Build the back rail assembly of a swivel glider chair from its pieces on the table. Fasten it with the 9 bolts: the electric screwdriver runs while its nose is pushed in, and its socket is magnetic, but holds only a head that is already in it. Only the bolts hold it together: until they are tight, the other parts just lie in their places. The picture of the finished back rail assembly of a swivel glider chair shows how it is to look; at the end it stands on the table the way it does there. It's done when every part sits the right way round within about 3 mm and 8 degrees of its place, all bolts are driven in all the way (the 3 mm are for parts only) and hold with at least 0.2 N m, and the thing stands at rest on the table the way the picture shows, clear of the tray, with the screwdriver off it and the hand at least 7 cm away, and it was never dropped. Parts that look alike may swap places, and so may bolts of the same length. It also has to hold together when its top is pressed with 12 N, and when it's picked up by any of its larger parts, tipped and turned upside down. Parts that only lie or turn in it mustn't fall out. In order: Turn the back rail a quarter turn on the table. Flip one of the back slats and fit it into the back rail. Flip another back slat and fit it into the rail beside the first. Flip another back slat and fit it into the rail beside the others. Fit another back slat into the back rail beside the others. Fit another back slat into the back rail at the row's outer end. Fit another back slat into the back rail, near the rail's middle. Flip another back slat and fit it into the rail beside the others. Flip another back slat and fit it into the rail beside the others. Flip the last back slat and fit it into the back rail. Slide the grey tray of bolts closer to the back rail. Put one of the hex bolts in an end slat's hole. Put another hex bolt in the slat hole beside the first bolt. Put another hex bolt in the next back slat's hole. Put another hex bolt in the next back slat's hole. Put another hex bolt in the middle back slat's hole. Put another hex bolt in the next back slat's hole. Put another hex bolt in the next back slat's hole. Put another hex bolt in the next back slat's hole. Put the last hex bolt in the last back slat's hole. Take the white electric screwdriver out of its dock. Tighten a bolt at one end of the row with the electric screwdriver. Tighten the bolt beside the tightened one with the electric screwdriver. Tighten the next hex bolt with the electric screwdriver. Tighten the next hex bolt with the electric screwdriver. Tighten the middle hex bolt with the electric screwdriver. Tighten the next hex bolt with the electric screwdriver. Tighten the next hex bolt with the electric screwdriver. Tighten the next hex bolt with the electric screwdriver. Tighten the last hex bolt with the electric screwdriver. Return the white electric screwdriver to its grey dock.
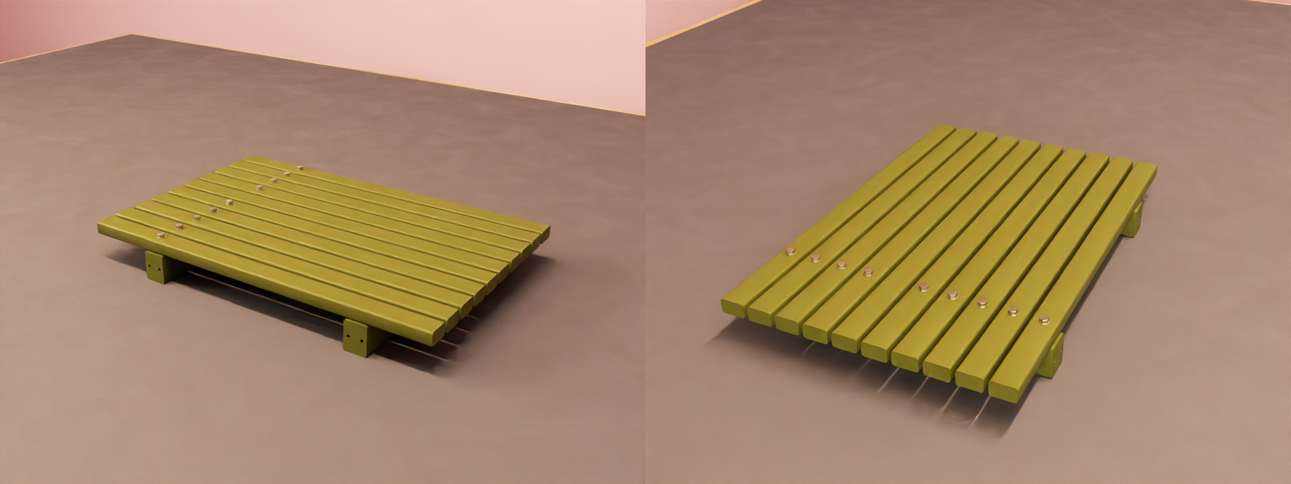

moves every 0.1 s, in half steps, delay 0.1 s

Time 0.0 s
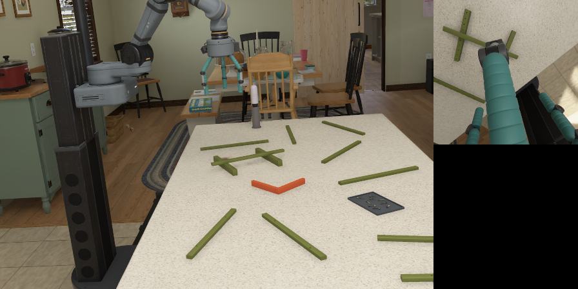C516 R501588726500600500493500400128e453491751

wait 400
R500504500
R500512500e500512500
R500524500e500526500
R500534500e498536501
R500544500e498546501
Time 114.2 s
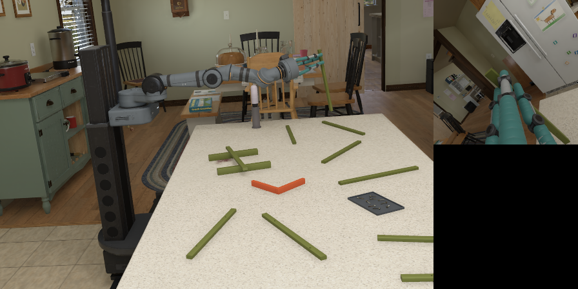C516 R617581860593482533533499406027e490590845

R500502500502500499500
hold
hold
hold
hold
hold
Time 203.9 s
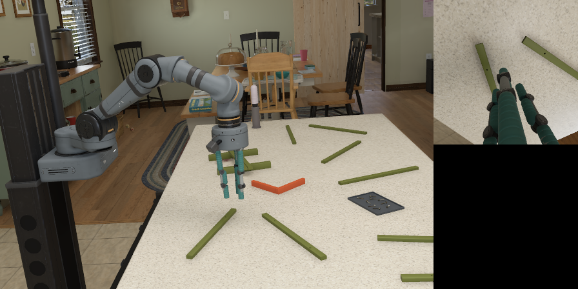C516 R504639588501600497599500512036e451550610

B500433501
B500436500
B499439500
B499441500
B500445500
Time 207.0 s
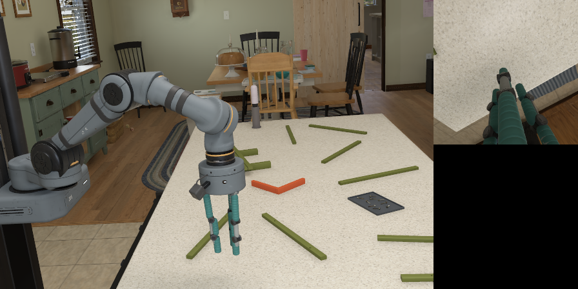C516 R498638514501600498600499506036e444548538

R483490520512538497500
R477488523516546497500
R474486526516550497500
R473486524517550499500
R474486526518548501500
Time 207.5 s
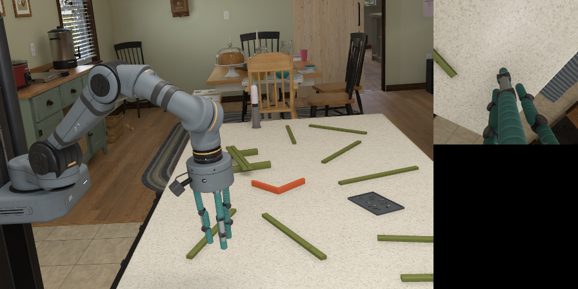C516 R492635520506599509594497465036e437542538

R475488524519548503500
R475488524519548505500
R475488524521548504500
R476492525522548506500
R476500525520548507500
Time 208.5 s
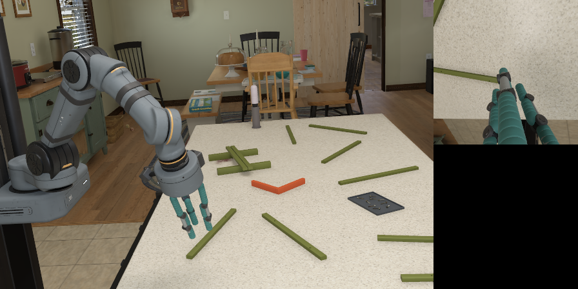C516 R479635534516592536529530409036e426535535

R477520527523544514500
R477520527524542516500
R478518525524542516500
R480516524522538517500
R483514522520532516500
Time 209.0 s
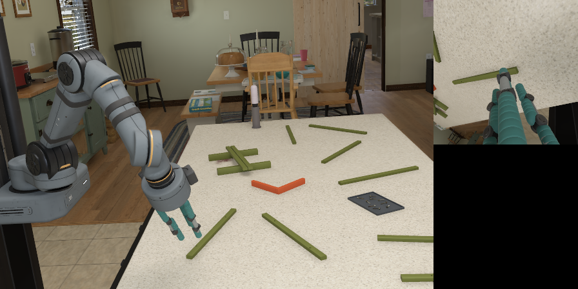C516 R473641541521585548485551415036e425536531

R488512518514524512500
R492508512509516507500
R495504504506508504500
hold
R500500500
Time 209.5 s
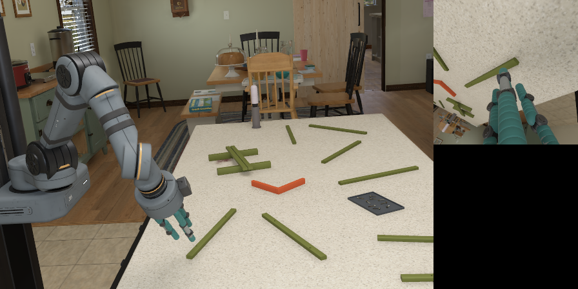C516 R470643544523582553467558425036e425537529

hold
hold
hold
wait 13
R500500500500500500493
R501504502
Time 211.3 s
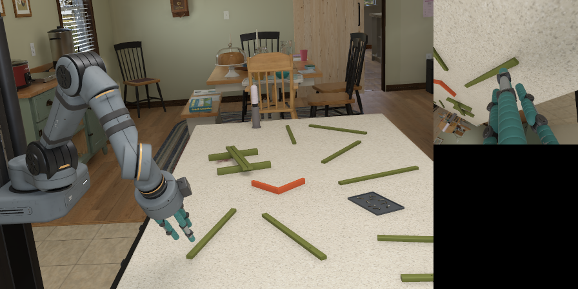C516 R470643544522582553468557425036e425537530

R502510504
R504520509
R507530510
R509538511
R509540511
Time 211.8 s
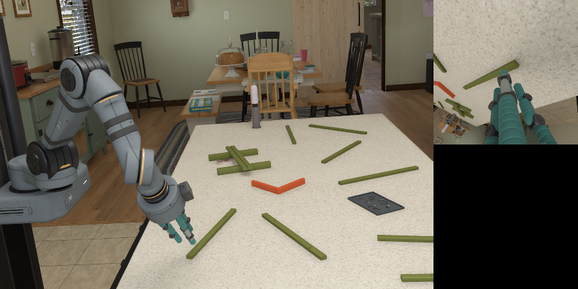C516 R471648546522582553468558425029e429540528

R507534512
R505528511
R502518506
R501510502
R500504500
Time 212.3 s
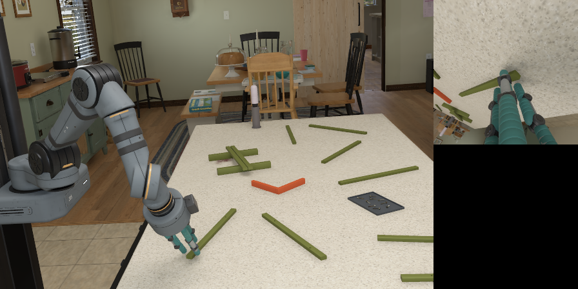C516 R473656549522582553468558425029e433544528

hold
hold
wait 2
R500502500
R500506500
R502508499
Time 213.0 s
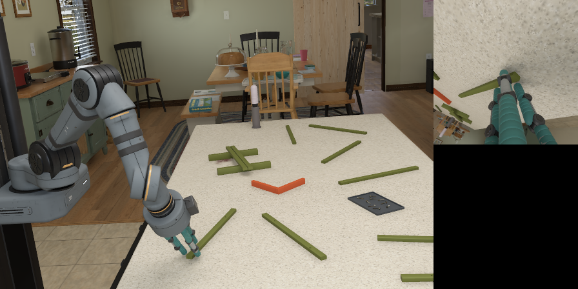C516 R473657549522582553468558425029e434545527

R502508499
R500510500
R500500500
hold
hold
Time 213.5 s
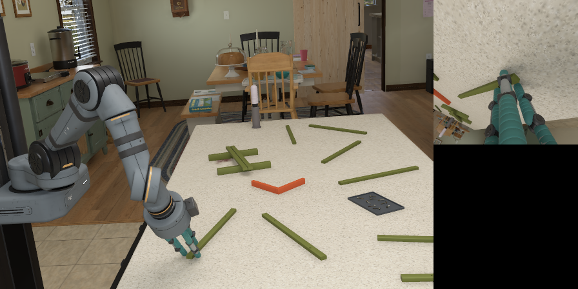C516 R473657549523582553468558425029e434545527

hold
hold
hold
R500502500500500500496
hold
R500504500500500500471
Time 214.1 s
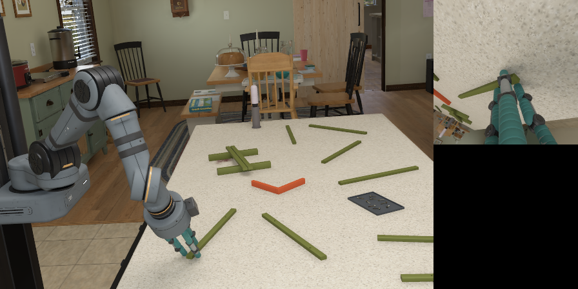C516 R473657549523582553468558425025e434545527

R500504500
hold
hold
hold
hold
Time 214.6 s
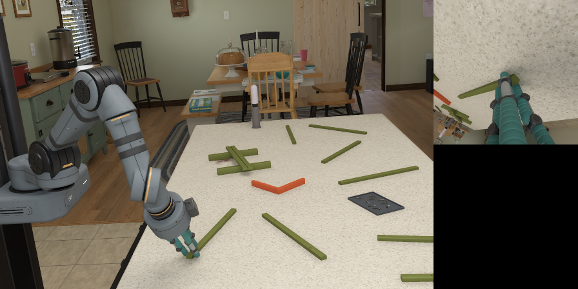C516 R473658549523582553468558425021e434545527

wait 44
R501496502
R502486506502500499500
R505464513504500498500
R508442518506500498500
R510424524506500498500
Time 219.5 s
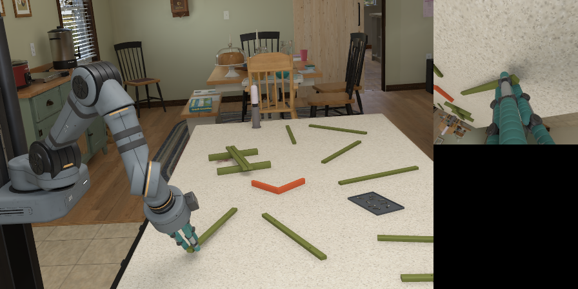C516 R474650551524581554468559426021e431541530

R513410529507500497500
R514402533510498498500
R515400531512498497500
R513406531513502499500
R508418534515508505500
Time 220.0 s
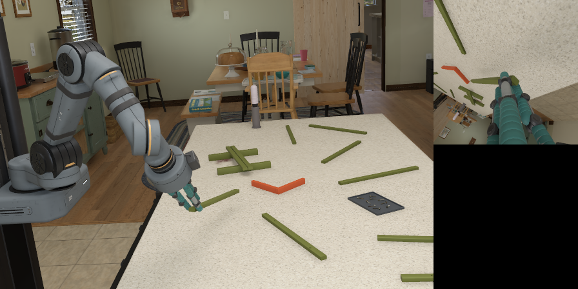C516 R477625559526576559469564430021e421530541

R506432539521514513500
R506446545526518521500
R503460549530522529500
R500468550530526535500
R498472551529526538500
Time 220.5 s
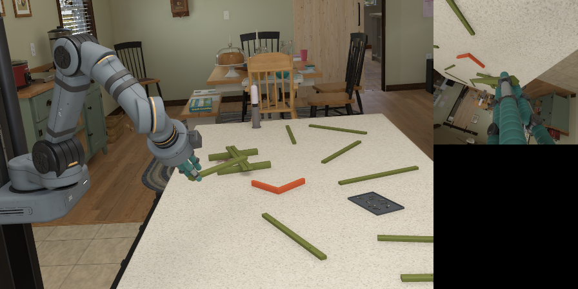C516 R478611571522567570442567454021e420528546

R501472554530524539500
R502472551528524540500
R500474550527522543500
R498474551527520543500
R500472550527518543500
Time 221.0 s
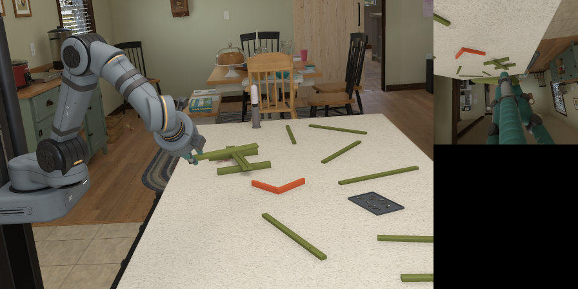C516 R478603586515555582412545485021e425529549

R500472550524516546500
R498474551523514549500
R497480549523514549500
R499484548520512548500
R499490548519510549500
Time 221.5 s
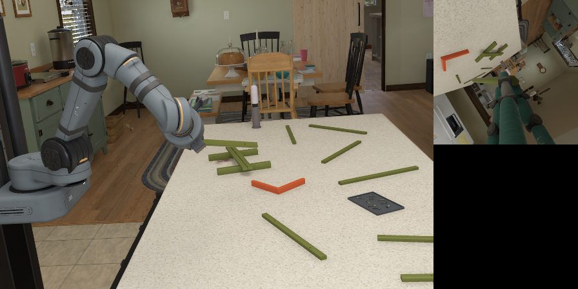C516 R478597599504542591400502504021e431531553

R498496551517508551500
R496502552516508552500
R495506550513508551500
R495506550509506551500
R494504553503504553500
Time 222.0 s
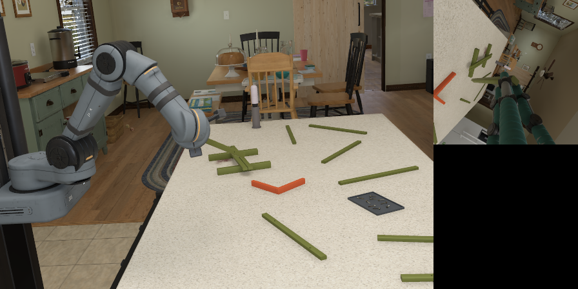C516 R477597613493530595412453508021e441535557

R495504554499504553500
R496504552497504554500
R495504550494504553500
R493502551492504553500
R494500553490504554500
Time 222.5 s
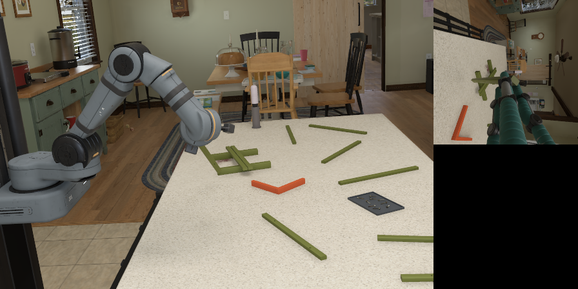C516 R475598628481528594447416514021e447537567

R494500553488504553500
R498506540488504549500
R501512523489504541500
R507522497492504532500
R515534470491502519500
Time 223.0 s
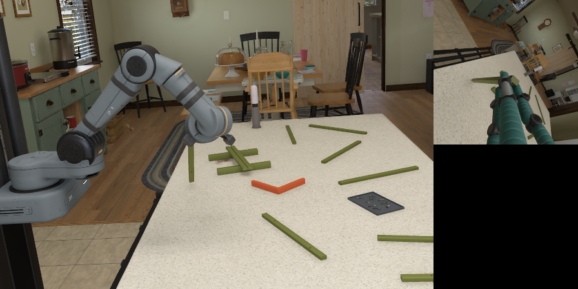C516 R475601636472528592487404526021e453541574

R522546445491502508500
R524556429487500499500
R526564424478500494500
R526566424470500491500
R526568424461500486500
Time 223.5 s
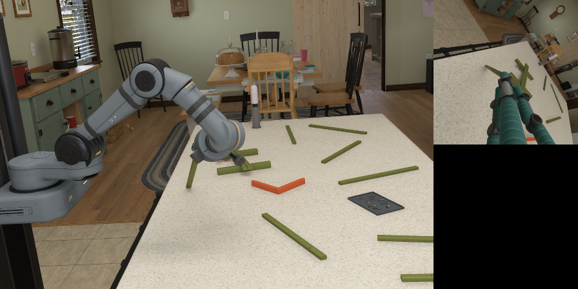C516 R482617618472542586487409540022e458548565

R524570423454500485500
R524570423449500483500
R525570426446500481500
R524568433445500482500
R519564442445500484500
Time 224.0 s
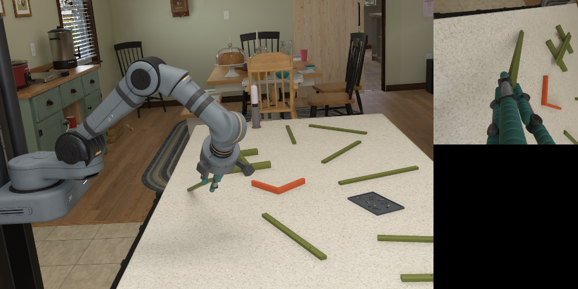C516 R488636597481578560476437574022e455545566

R514560451445500482500
R510556461444500480500
R507554471445500482500
R507550475448500485500
R507544480458498488500
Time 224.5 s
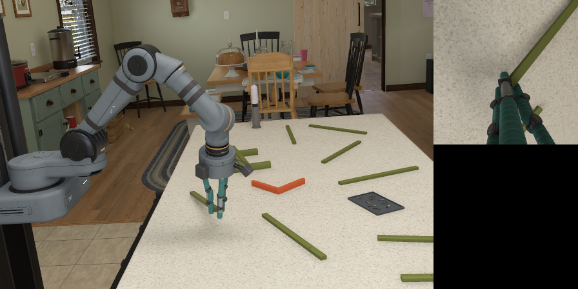C516 R491651587495599516470483594021e452539581

R505536485467498490500
R501528493480500493500
R499520498490500498500
R497514499
R500508500
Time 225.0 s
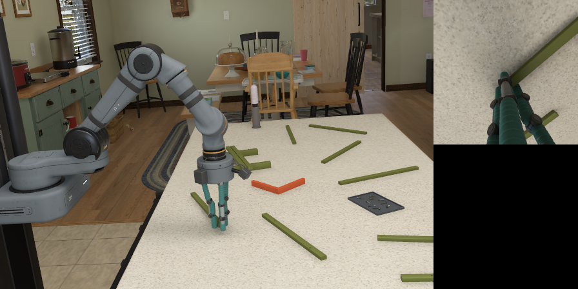C516 R492658584500600500469500595021e453540588

R500504500
hold
hold
R498500501
hold
R500500500498500501515
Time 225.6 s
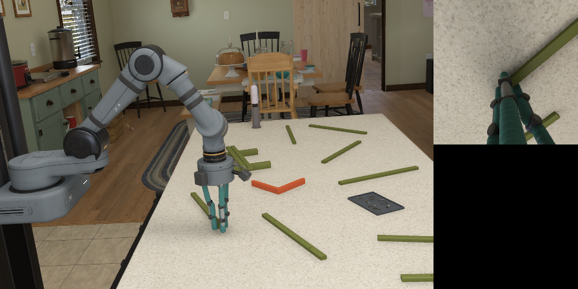C516 R492659584500600500469500595021e454540588

R500500500498500501513
hold
hold
hold
hold
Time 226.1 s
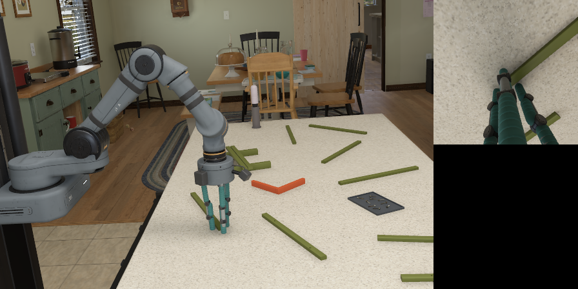C516 R492659584500600500469500595034e454540588

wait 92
R500500500500500500512
R500492500
R499482503
R497472508500494500500
R494464516502486499500
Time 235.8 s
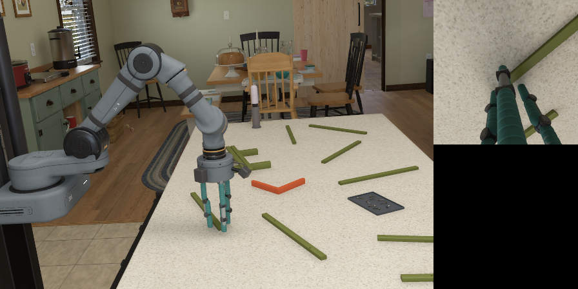C516 R492655585500600500468500595046e452538589

R490464524502474499500e476478504
R487470531500466500500
R485482541500458500500
R484490550501452502500
R483494551501448502500
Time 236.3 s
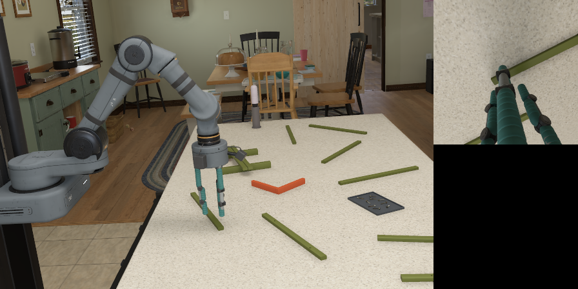C516 R488648595500600500438500578046e446533593

R480496550500448500500
R481496552500450500500
R481496552500450500500
R483494551500450500500
R483494551500450500500
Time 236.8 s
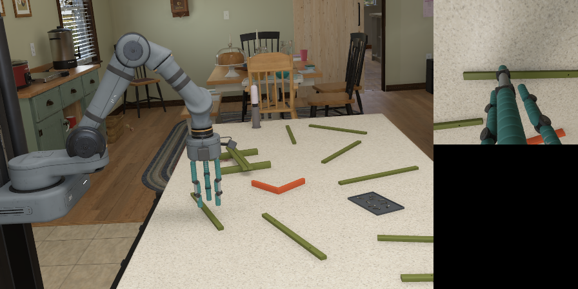C516 R483647609500600500408500539046e442531601

R483494551501450502500
R483496553501450502500
R483494551500450500500
R480494550500450500500
R481494543503454501500
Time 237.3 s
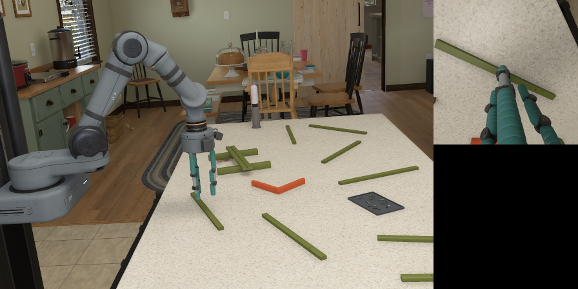C516 R478645623500600499400500492046e438530608

R485496537501462502500
R490498528500472500500
R493500520500482500500
R497500508500492500500
hold
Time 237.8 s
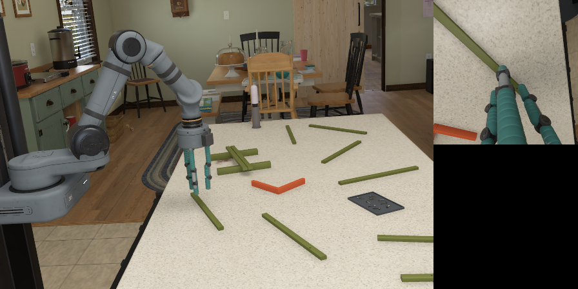C516 R476645630500600499405500469046e437530612

hold
hold
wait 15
R500502500500500500494
R501508497
R501516493
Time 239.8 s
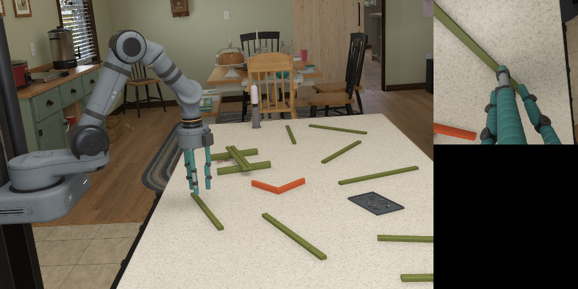C516 R476645629500600499405500469040e437530612

R502526490
R505534491
R505538491
R504534494502500499500
R503526497
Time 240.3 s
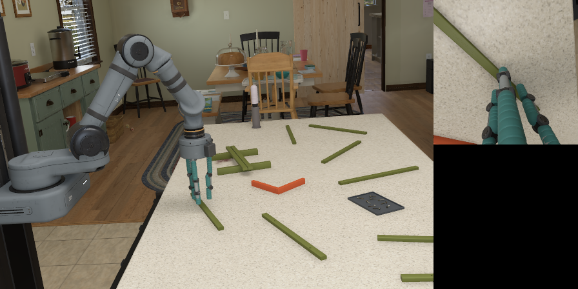C516 R477654627500600500405500469040e443534612

R499520498
R500512500500500500500
R500506500
hold
hold
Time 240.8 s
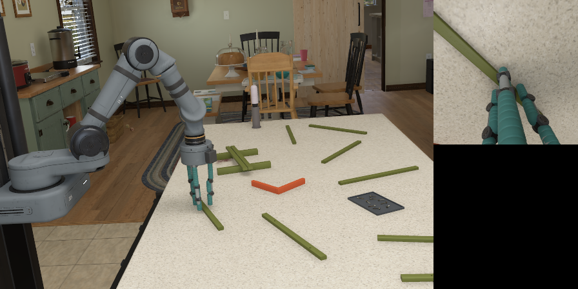C516 R477657627500600500405500469040e445536613

R501500502500500500460
hold
R500500500
hold
hold
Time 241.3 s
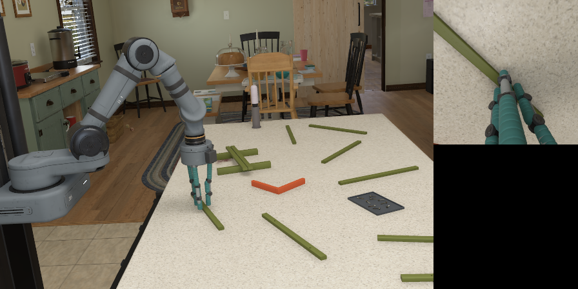C516 R477657627500600500405500469028e445536613

hold
hold
hold
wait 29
R500492500
R500484500
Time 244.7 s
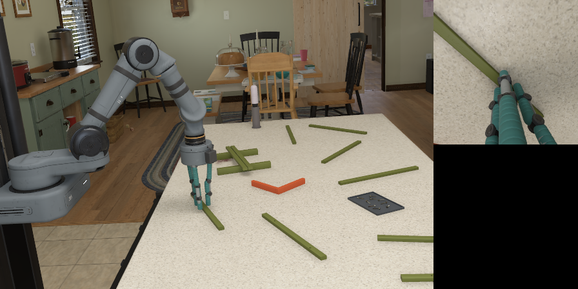C516 R477657627500600500405500469027e445536613

R500470500
R500458500
R500450500
R501450502
R499460503
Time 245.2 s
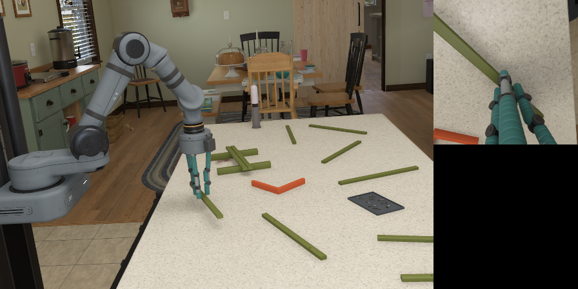C516 R477646627500600500405500469027e438531610

R498474501
R500486500
hold
hold
hold
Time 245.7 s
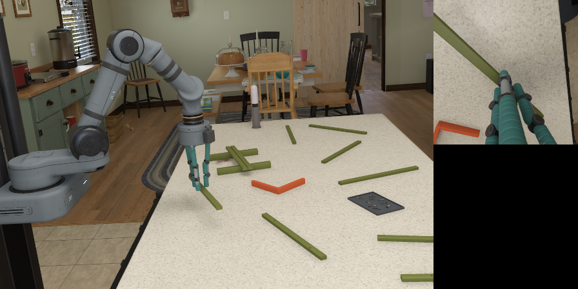C516 R477642627500600500405500469027e436529609

hold
B500502500
B500508500
B500518500
B500529499
B501539499
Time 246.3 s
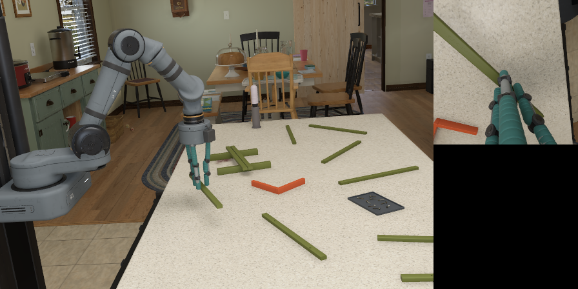C516 R477642634500600500405500469027e437529616

B501548499
B500555499
B500560499
B500564499
B500566499
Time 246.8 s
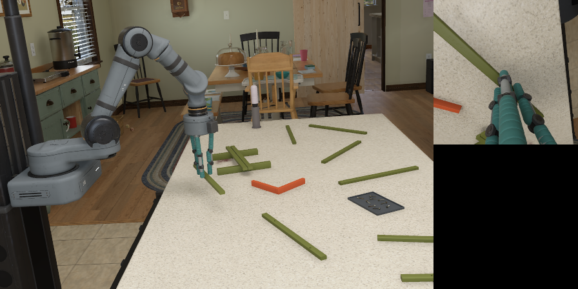C516 R480642664500600500405500469027e439529646

B500566499
B500564499
B501561499
B500556499
B499549499
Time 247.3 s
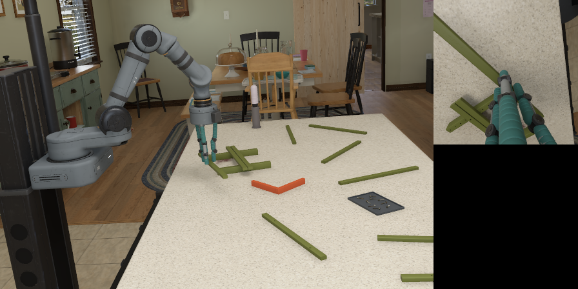C516 R483642698500600500405500470027e441529680

B500541499
B500532499
B500521499
B500510500
hold
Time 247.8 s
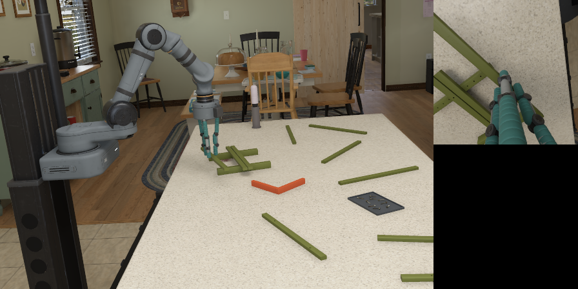C516 R484642713500600499405500470027e443529696

hold
hold
hold
hold
hold
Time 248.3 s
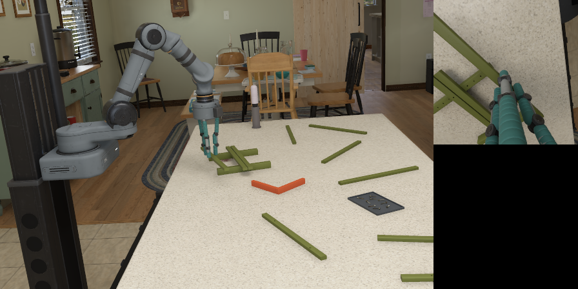C516 R484642713500600500405500470027e443529695

hold
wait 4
R500500500500498500500
R503500501500494500500
R508500503500486500500
R512498503500474500500
